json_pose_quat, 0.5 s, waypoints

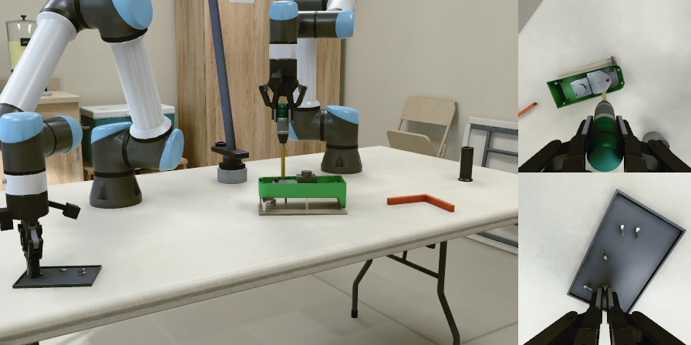R 539 -736 29, 0 0 -100, 100 -1 0, 5. L 347 -24 264, 0 0 -100, -71 -71 0, 33. Camera 1699 -909 452, -84 50 -21, 51 86 0
{"right": {"position": [0.539, -0.736, 0.029], "rotation": [0.001, 0.710, 0.704, -0.002], "gripper": 0.005}, "left": {"position": [0.347, -0.024, 0.264], "rotation": [0.000, 0.924, -0.382, 0.000], "gripper": 0.033}}

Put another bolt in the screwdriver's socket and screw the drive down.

{"right": {"position": [0.539, -0.732, 0.028], "rotation": [0.002, 0.710, 0.704, -0.002], "gripper": 0.008}, "left": {"position": [0.347, -0.024, 0.265], "rotation": [0.001, 0.924, -0.382, 0.000], "gripper": 0.023}}
